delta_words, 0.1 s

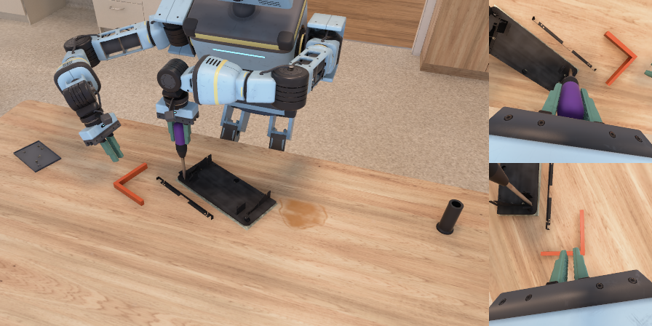R -379 828 1002, 38 90 -19, -46 1 -89, 12. L -180 763 1011, 1 100 0, -95 1 30, 34. Base. Camera 942, 1 65 76, 100 -1 0

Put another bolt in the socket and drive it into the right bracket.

R right 0 L close 9
